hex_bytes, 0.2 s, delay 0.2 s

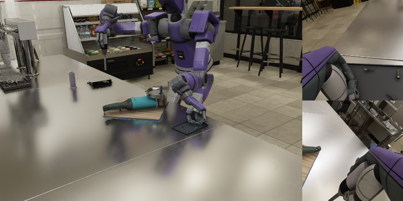R -283 253 1661, -1 100 -1, -48 -1 -88, 29, tips 15 23 124, 23 67 125, 6 67 125, -10 43 55. L 198 573 1209, -11 95 -30, -95 -1 32, 0, tips 18 -39 106, 19 -52 108, 7 -43 74, -10 -41 66. Base. Camera 572, -1 34 94, 100 2 0

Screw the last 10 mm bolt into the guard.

800800800800800800DAA800800800800800800800800800800800800800800800800800800FFF8008008008008008008017FF7DF8007FF7E0800800800
